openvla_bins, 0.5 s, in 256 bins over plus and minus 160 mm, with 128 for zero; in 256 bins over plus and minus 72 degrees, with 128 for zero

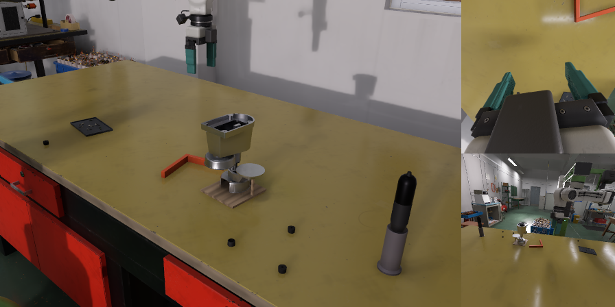R -89 -271 1355, -2 90 43, -52 35 -78, 94. Base. Camera 1346, 2 -90 -43

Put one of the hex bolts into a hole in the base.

66 122 170 129 73 102 255 128 128 128
